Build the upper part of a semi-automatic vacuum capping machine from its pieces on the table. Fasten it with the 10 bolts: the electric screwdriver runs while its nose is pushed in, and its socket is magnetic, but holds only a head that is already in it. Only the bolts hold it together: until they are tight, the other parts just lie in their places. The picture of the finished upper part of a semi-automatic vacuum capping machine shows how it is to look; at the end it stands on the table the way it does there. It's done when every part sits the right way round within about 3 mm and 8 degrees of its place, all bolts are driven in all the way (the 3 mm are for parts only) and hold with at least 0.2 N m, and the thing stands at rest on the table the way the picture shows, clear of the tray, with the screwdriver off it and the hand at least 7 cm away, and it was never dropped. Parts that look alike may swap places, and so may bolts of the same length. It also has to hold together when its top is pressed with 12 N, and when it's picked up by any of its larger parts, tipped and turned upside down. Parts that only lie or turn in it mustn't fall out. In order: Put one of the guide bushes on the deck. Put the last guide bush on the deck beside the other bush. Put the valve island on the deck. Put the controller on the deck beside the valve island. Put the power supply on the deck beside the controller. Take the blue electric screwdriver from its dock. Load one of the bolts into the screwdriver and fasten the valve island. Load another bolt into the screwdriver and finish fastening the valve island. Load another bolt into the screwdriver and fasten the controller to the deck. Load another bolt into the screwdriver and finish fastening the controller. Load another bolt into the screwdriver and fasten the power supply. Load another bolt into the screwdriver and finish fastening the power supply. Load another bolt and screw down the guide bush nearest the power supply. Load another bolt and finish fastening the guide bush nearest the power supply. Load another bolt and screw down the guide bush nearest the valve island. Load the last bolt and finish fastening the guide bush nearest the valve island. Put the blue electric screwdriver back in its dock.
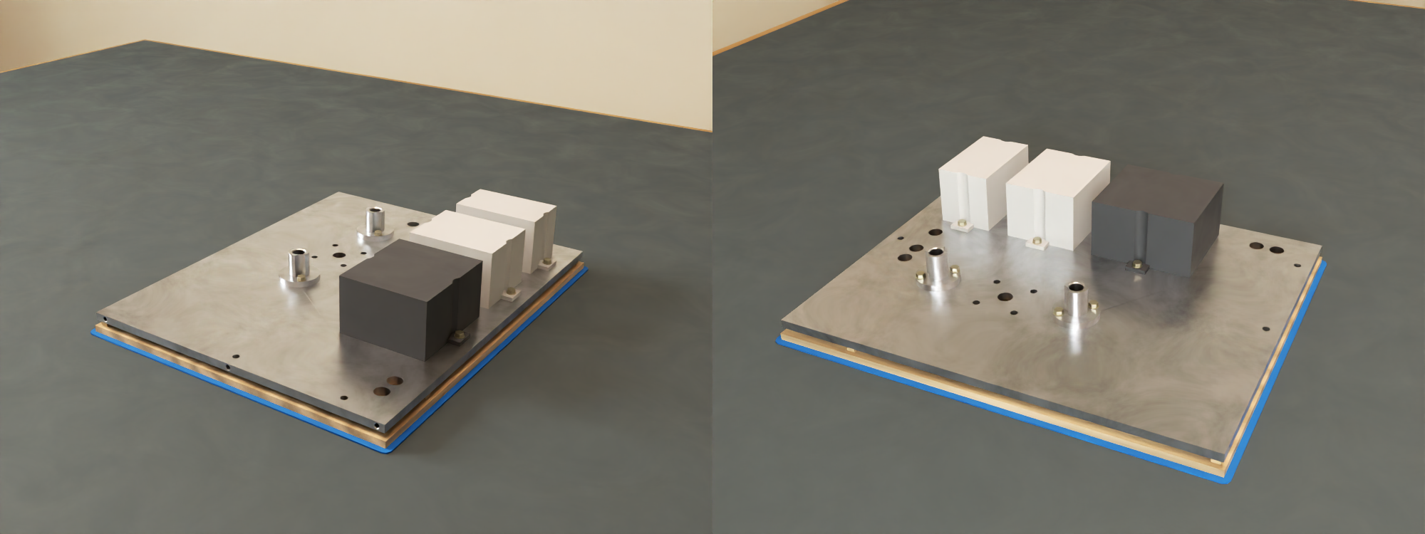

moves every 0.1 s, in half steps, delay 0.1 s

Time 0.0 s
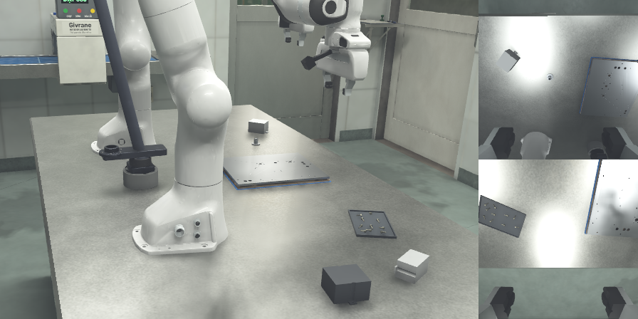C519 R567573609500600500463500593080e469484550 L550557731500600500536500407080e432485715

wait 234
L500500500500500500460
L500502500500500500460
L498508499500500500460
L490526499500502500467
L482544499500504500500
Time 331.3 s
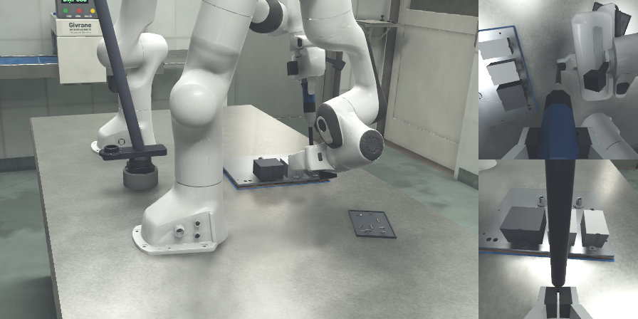C519 R555624611468545583593500536002e521494550 L551579623510596475515473405030e446493689

L501500498502530492500
L502500501502534492500
L502500501503534490500
L502500501503534490500
L500500500505534491500
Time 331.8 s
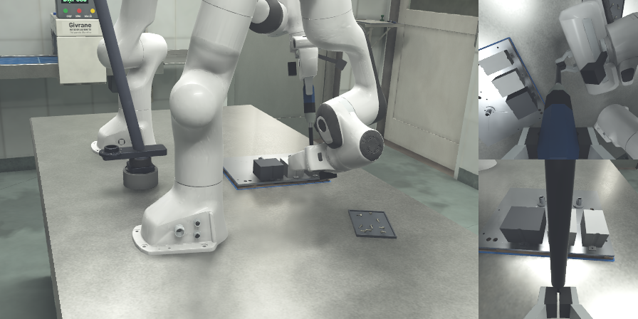C519 R555624611468545583593500536002e521494550 L551579623510596474489475404030e446493690

L502500501503534490500
L500498500503534490500
L499498498505534489500
L501498498503534488500
L502498501503534490500
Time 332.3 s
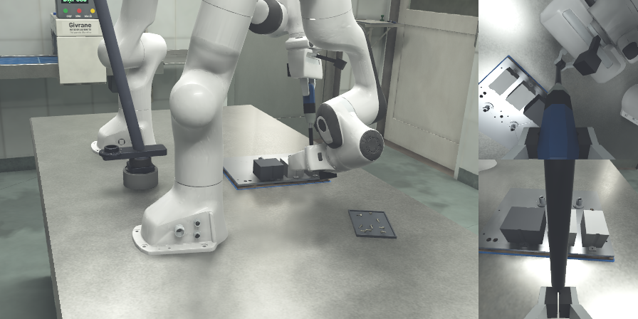C519 R555624611468545583593500536001e521494550 L550579622511596475456482412030e446493690

L501498502503534490500
L498498499505534489500
L500498500503534490500
L500498500503534490500
L500498500503530490500
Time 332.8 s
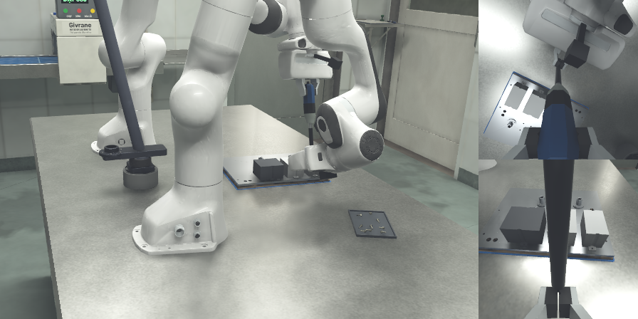C519 R555624611468545583593500536001e521494550 L551579622510596474428489431030e447493691

L500498500502518494500
hold
hold
hold
hold
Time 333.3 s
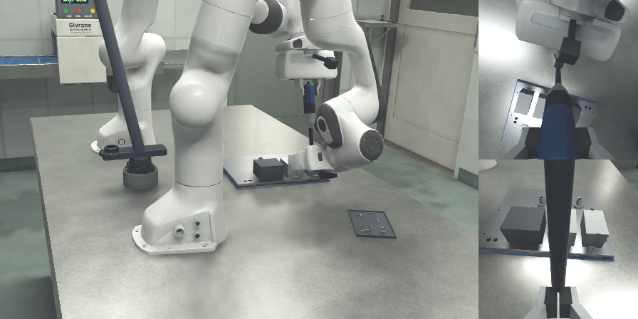C519 R555624611468545583593500536002e521494550 L551579622510596474418493443030e447493691

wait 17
R500500500500500500514
R500500500500500500509
hold
hold
hold
hold
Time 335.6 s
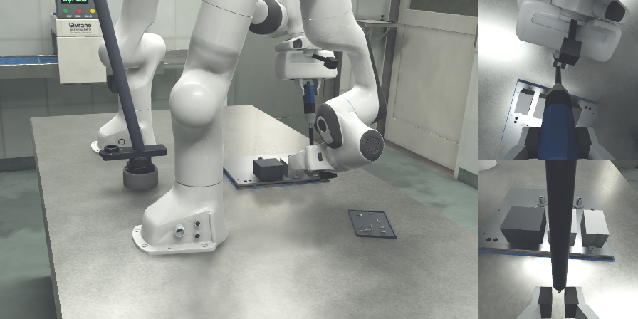C519 R555624611467545583593500536011e521494550 L551579622510596474419493442030e447493691

R501500498
R502500492
R506500487
R513500477496500499500 L498494501
R517502468492500498503 L494490507502502501500
R528508460480502497500 L479490521504502501500
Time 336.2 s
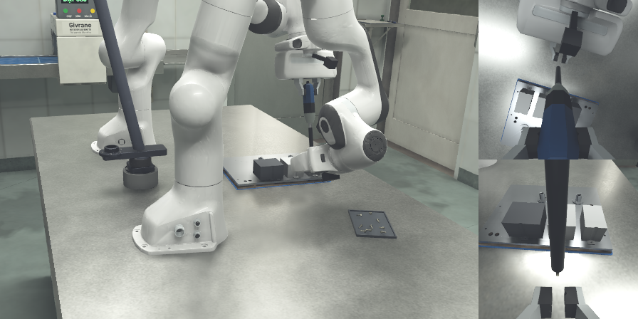C519 R557624607468547582593500536011e521494549 L550579623510596474418493442030e447493691

R538516455470504496500 L464494538505500504500
R545518450462506494496 L449496554509498505500
R546522447457506490500 L437502568513500506500
R551522446455506489500 L429504574515500506500
R551522444455508489500 L429508576515500506500
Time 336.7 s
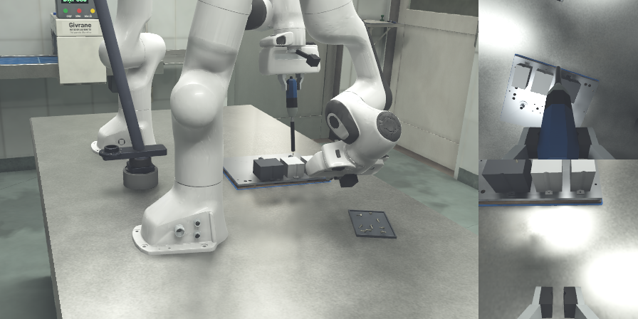C519 R568629594474571565595505532010e519493550 L538578636507598482418496442030e438488698

R552522442456510488500 L432512570515500506500
R551520446454508487500 L439520562512500508500
R551522444454508487500 L457534542509500507500
R551522444456510486500 L478548521505500504500
R549522443456510486500 L491552504
